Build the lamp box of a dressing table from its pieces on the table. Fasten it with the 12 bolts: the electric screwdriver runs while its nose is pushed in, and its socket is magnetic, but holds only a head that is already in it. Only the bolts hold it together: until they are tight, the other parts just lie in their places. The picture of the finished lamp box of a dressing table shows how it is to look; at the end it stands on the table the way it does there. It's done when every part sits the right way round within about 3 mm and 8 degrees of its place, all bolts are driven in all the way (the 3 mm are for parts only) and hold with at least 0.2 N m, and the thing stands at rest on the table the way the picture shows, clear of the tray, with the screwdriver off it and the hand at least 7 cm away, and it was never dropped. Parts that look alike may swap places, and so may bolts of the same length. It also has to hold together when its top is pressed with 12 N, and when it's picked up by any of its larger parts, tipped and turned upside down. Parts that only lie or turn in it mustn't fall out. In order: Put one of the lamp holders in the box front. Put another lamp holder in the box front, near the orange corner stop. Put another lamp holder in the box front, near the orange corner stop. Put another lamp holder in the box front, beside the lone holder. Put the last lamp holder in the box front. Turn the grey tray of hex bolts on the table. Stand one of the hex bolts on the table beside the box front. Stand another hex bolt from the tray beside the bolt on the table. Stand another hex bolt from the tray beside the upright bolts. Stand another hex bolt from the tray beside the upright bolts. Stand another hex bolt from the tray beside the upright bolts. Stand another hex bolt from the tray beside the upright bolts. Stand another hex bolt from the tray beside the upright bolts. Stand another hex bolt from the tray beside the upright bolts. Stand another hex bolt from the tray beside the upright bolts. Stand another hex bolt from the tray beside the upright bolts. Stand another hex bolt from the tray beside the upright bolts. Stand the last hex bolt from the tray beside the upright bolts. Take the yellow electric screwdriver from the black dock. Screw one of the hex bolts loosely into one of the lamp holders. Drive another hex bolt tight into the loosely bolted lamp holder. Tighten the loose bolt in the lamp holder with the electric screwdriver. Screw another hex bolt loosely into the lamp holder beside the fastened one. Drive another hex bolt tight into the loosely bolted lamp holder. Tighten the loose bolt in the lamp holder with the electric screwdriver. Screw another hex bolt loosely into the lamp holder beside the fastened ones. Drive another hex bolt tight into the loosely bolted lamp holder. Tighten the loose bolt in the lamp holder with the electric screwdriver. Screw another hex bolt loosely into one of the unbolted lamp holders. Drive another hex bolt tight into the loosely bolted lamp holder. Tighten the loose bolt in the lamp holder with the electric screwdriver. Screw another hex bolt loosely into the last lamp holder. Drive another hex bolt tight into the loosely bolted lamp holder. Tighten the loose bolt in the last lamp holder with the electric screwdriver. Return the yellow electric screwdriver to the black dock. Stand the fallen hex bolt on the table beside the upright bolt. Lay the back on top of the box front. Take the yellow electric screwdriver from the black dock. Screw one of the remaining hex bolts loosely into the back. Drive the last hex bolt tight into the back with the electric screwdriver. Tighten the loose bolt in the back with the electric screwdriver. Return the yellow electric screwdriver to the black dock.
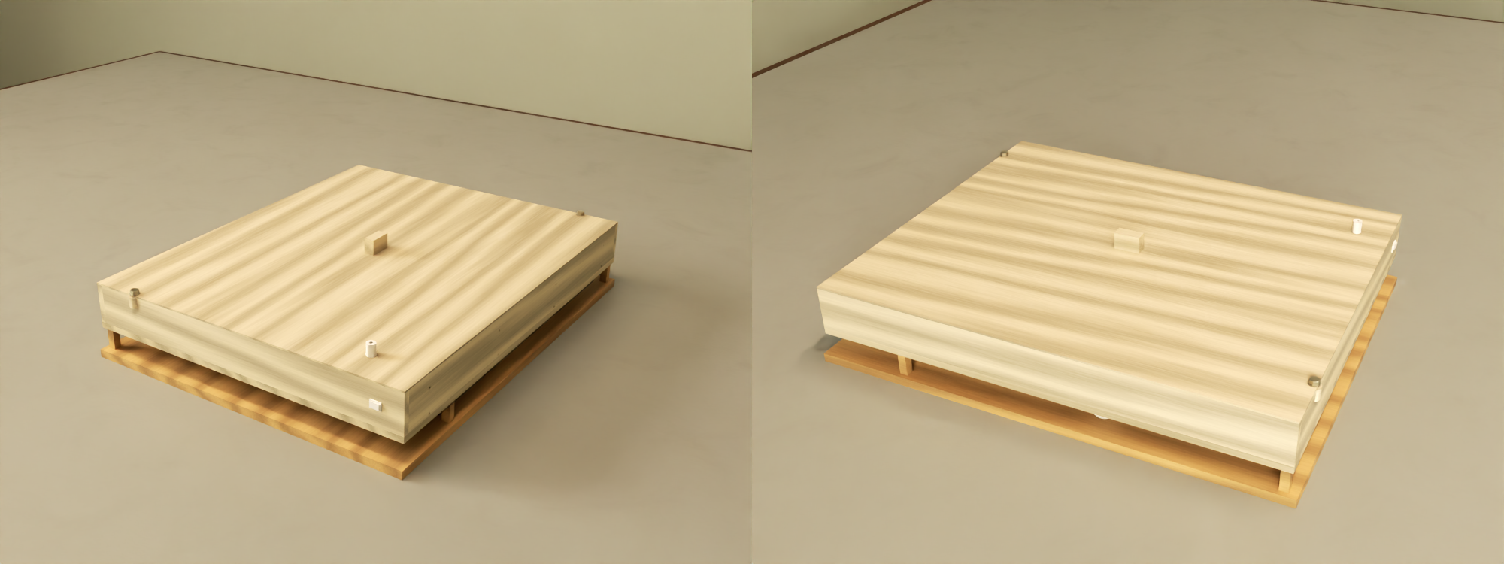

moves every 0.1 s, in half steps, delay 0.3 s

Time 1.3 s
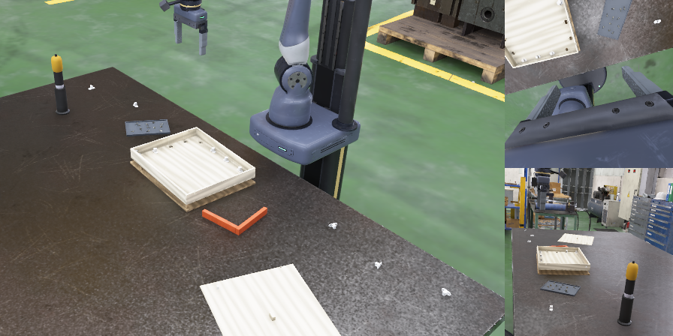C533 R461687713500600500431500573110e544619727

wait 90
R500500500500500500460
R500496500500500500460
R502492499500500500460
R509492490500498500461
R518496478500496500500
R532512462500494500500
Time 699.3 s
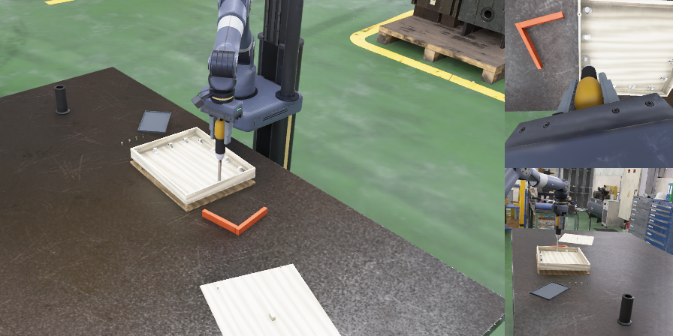C533 R490723631500600500415499552036e495648714

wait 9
R499502504
R497504503
hold
hold
R501502502
hold
R500506502
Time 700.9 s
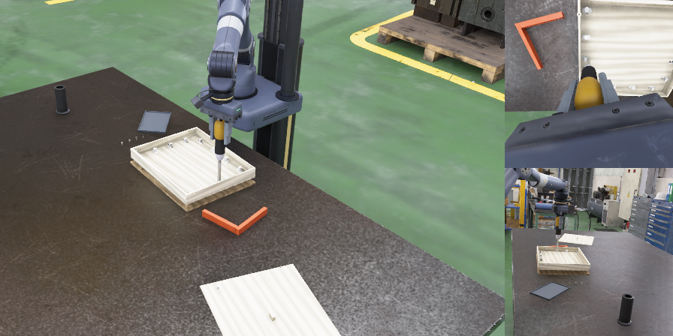C533 R489723631500600500415500552036e495648714

R500510502
hold
hold
hold
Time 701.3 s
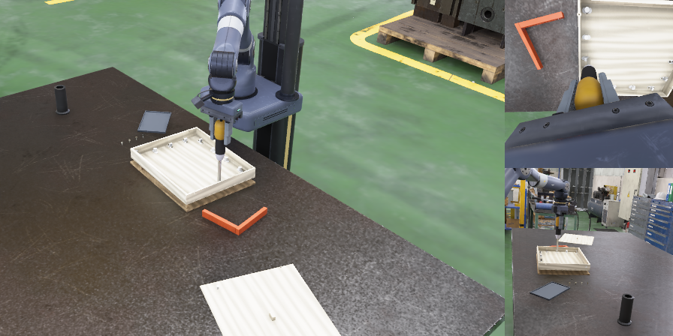C533 R490723631500600500415500552036e495648714

hold
hold
hold
R499500504
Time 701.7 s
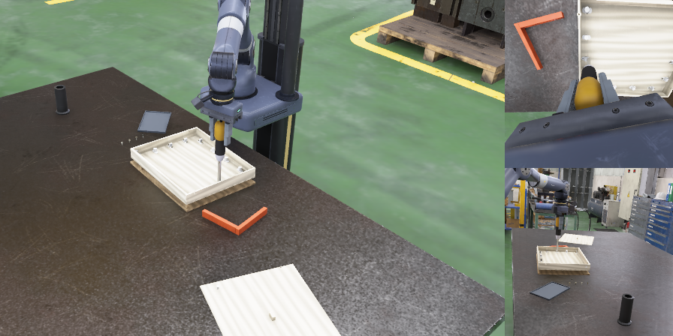C533 R490724631500600500415500552036e495648713

R499498504
hold
hold
hold
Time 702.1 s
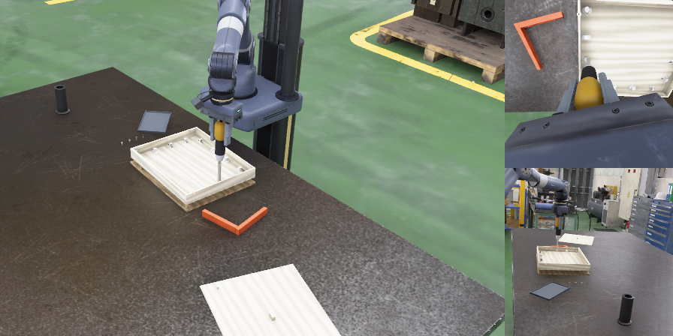C533 R490724631500600500415500552036e495648714

hold
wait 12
R500506502
R500510502
hold
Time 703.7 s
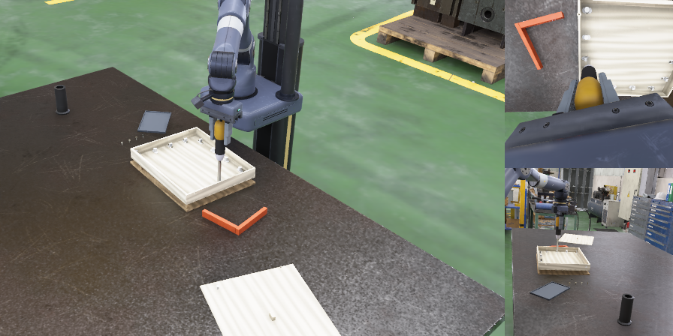C533 R490723631500600500415500552036e495648714

hold
hold
hold
R499502504
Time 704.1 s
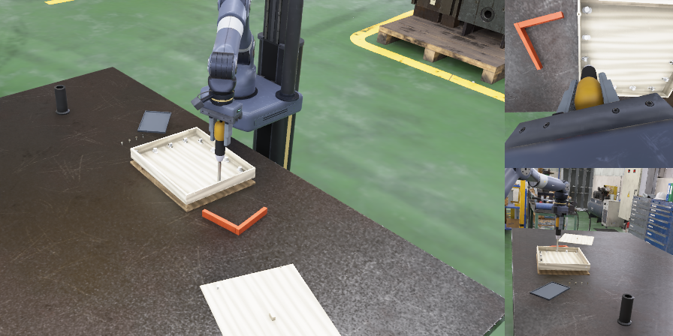C533 R490724631500600500415500552036e495648713

R499498504
R499498504
hold
hold
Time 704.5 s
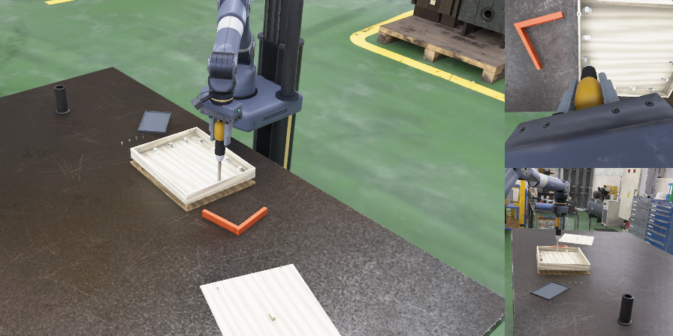C533 R490724631500600500415500552036e495648714

hold
hold
hold
hold
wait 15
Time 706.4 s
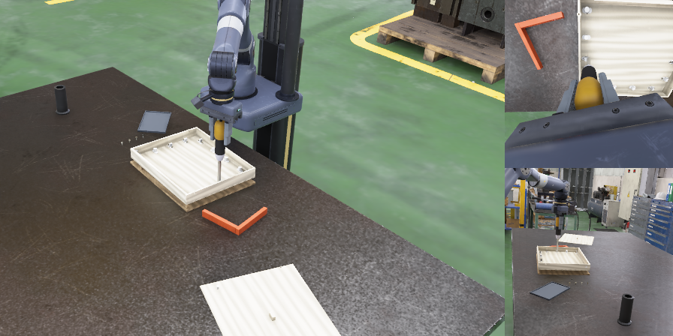C533 R490724631500600500415500552036e495648714

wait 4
R500498502
R500494502
R500486502
R499474504
R496454507
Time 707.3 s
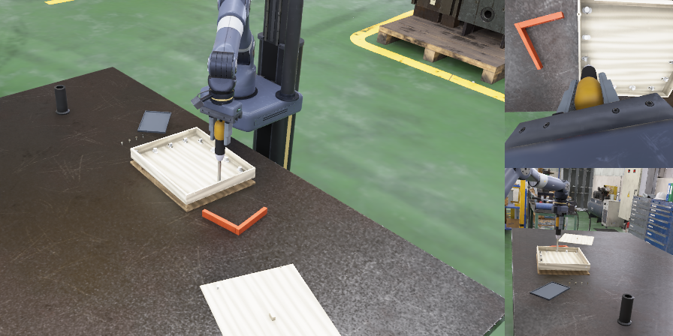C533 R490724631500600500415500552036e495648714

R493442511
R475444527500502500500
R451454550500506500500
R433470566500508500500
